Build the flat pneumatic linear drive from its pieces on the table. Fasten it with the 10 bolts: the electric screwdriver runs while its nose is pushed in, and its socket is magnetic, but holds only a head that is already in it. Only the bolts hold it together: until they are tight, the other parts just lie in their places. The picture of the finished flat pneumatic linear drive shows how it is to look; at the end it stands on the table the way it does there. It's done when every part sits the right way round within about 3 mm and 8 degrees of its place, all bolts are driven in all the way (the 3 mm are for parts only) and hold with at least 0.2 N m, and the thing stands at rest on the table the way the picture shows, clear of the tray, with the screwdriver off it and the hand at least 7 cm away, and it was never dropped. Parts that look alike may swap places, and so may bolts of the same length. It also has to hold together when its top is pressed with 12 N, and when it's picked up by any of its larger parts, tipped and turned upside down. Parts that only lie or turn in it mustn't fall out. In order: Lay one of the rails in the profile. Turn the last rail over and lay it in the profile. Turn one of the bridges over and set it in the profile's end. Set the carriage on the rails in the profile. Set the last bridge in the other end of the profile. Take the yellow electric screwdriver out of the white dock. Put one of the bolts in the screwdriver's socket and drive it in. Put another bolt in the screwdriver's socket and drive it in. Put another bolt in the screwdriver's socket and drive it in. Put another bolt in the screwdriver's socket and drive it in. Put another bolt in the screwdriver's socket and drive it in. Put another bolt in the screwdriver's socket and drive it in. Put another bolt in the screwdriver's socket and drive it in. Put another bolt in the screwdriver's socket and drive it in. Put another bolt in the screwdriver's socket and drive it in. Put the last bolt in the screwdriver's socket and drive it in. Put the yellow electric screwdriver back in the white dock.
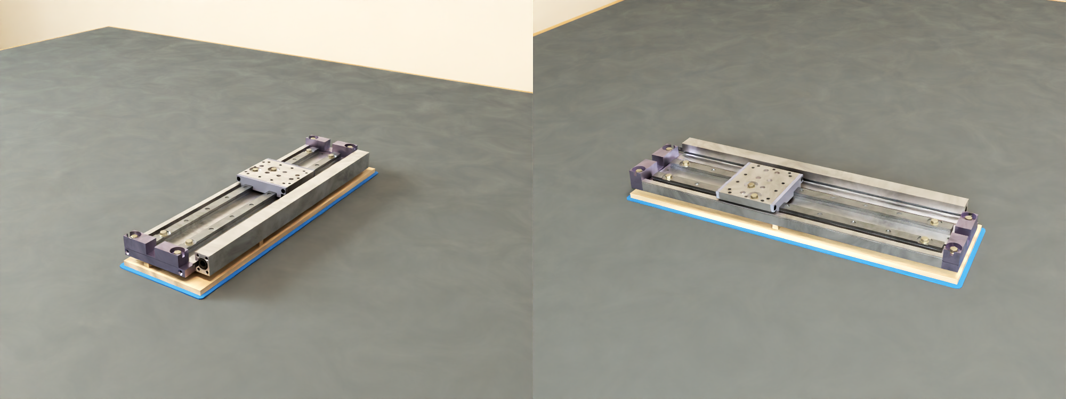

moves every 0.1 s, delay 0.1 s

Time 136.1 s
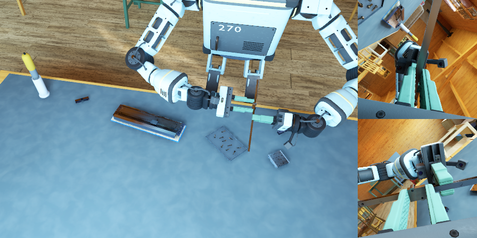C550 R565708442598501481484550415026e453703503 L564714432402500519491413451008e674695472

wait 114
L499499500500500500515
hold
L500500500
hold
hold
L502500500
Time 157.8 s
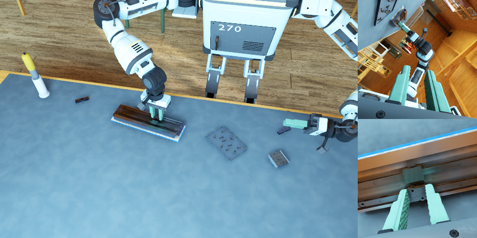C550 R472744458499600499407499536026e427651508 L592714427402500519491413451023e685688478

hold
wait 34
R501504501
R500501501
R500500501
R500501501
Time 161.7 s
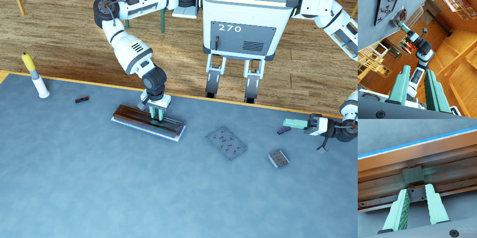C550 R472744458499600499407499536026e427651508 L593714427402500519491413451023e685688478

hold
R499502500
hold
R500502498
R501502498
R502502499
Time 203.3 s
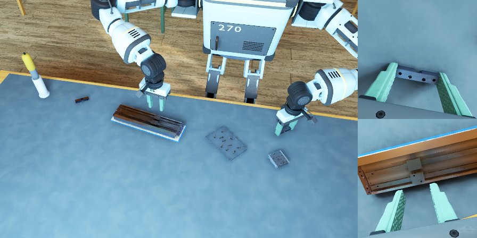C550 R472729458499600498407500536030e425645512 L605750445499600500411499455061e678675463

R509500497496490490500 L495488499501500502500
R513500496494486486500 L489484499501501505500
R518499494492481482500 L480481499502503510500
R522497492489477479500 L472481500502505515500
R523496492486476478500 L462483501503506520500
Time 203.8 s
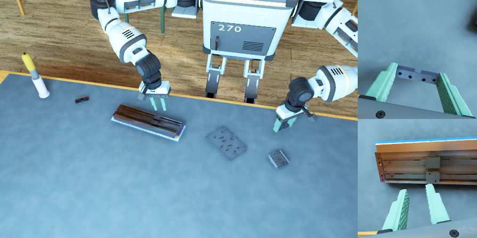C550 R478729456520598493403521515027e423648517 L600743444492600502410493457061e678673462

R523495491484477478500 L456487503503507524500
R523494491482478478500 L452488503503508526500e497508500
R521494491480479478500 L452488503502507527500
R521494492478481479500 L451487501501507528500
R521493493476483480500 L452486499501507528500
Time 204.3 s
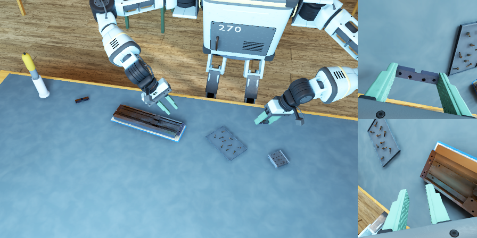C550 R490726452562577485424554465027e421656523 L577735445451587509416457467061e677676462

R521493494475484481500 L453485498500506528500
R520493494474486480500 L452485499499505528500e484524500
R520493494472488480500 L451486499499504528500
R520492493471490480500 L451485498499504529500
R521491493472492482500 L452484499498503529500
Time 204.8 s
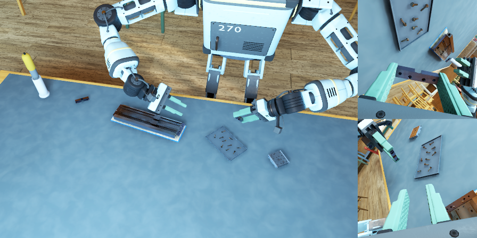C550 R501722448590539479460550423027e423671525 L551728444416552516445420476061e669689462

R521492494474495484500 L454484500497502528500
R522494495478497486500 L459486500498502525500
R523497494484498490500 L466488499499501521500
R522498494490499494500 L475492500499500515500
R518499495496499497500 L485495500499500510500
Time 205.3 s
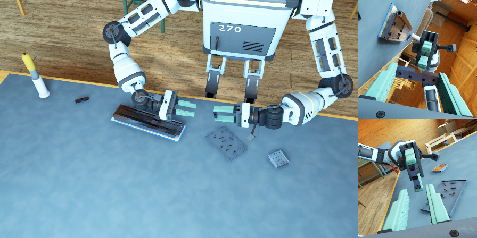C550 R513719445598503479479521405027e430688522 L528719443402509519487403482061e649711470

R513500496499500499500 L493497500499500506500
R509501497 L497499500
R505501499
R502501500500500500500
R501500500
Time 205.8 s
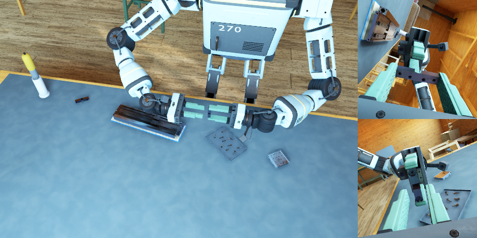C550 R519719443598499479480518404027e433691519 L524718443402499519497401483061e643716473

hold
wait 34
R501500500
R502499500
R505498500
R508498500
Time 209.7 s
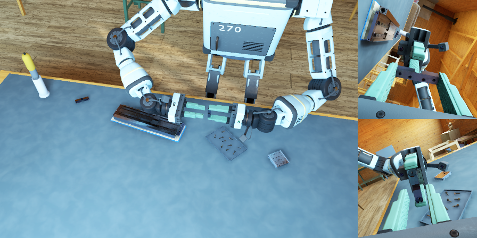C550 R520719443598499479480518404027e433691519 L524718443402500519497401483061e643716473

R509499499499500501500
R508500498
R506499498
R504499499
R502500500
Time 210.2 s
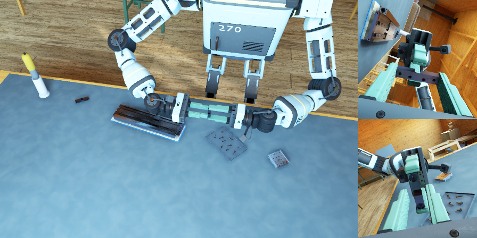C550 R524718443598500479480517404027e434692517 L524718443402500519497401483061e643716473

hold
hold
R500500500500500500473
hold
hold
hold
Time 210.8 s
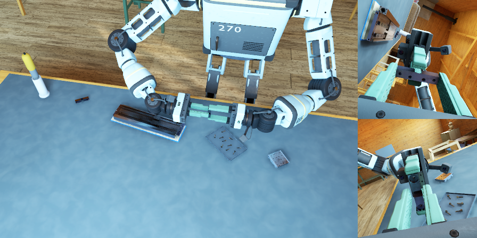C550 R525718443598500479479517404013e435692517 L524718443402500519497401483061e643716473

hold
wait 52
L500500500500500500515
hold
hold
hold
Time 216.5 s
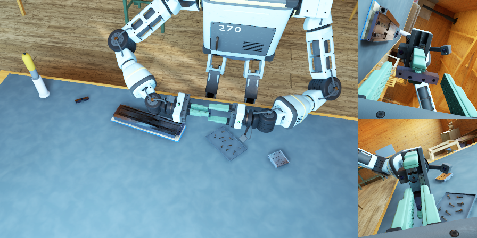C550 R525718443598500479480517404012e435692517 L524718443402500519497401483076e643716473

L501500500
L503500499
L507500498
L512500498
L519500496
L527499494
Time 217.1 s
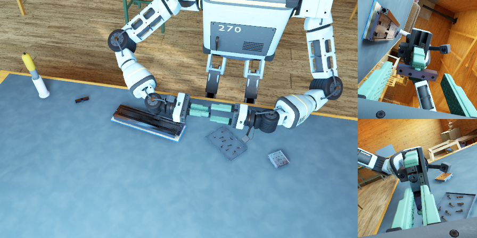C550 R525718443598500479480517404012e435692517 L527718442402500519497401483076e646716474

R499500500 L533497492
R496501501498500503500 L538496490
R490503503496499507500 L539496490
R481505506493499512500 L533496492
R472506509490498516500 L525496495
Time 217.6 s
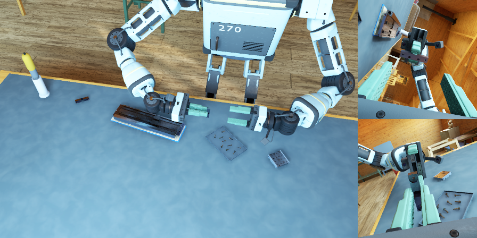C550 R523719443598504480479513403012e433690518 L545717438402500519497401483076e658712477

R464507513486496522500 L517497498
R457509515484494526500e481465516 L510498499
R452509516484492527500 L504499500
R449509517484490528500
R448508519485488529500 L500500500
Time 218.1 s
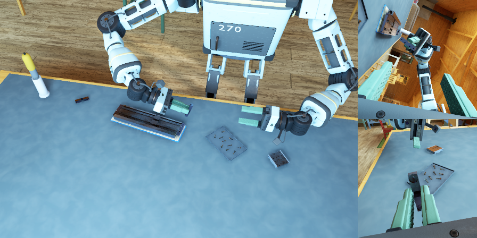C550 R499723451589542482492476403012e422672529 L554715437402500519497401483076e664710479

R449507520486486529500
R448509518487484528500
R446510516489482528500
R447509516491481527500
R447507516492480527500
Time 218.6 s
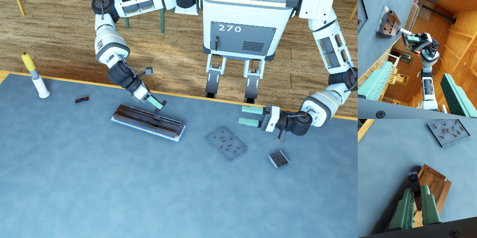C550 R474728459565575488532459415012e419664537 L554715437402500519497401483076e664710479

R448507517494478527500
R449507517496477526500
R450508516498477525500
R451508514499478523500
R457508511500481519500
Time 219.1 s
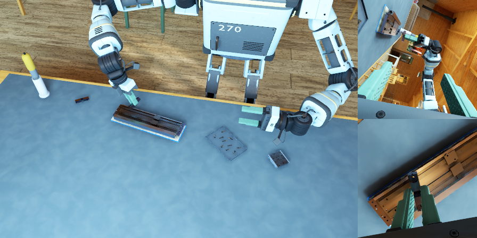C550 R443732468522597497581480445012e418659544 L554715437402500519497401483076e664710479

R466508509501485516500
R476512507501489511500
R485515505501493507500
R493515502
R498511500e500500495
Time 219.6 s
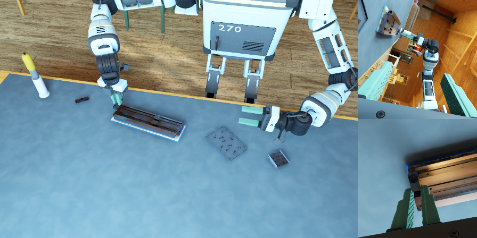C550 R428738472501600500593499464012e418660544 L554715437402500519497401483076e664710479

R500508499500500500500
R500505499
hold
hold
hold
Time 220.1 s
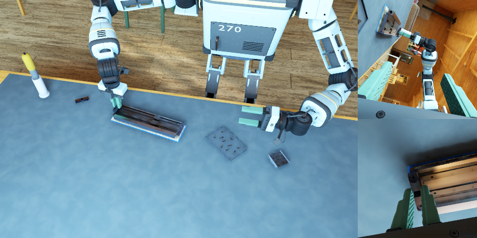C550 R428741472500600500593500464012e418659543 L554715437402500519497401483076e664710479

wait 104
R500502499
R500504498
R501505499
R501505500499500500500
R501504500
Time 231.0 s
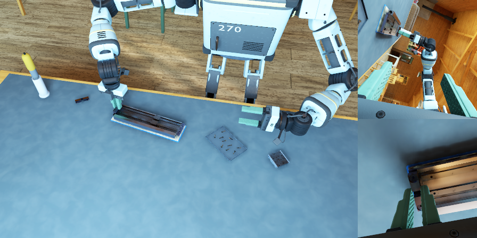C550 R428742471501600500593500464012e418660542 L554715437402500519497401483076e664710479

R500502500
R500502499
hold
hold
hold
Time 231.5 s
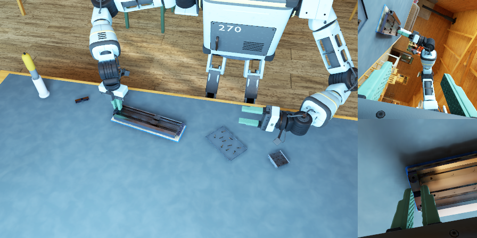C550 R428744471501600500593499464012e418660542 L554715437402500519497401483076e664710479

R500502500
R500502501
R499502501
hold
R498502500
hold
R499502499
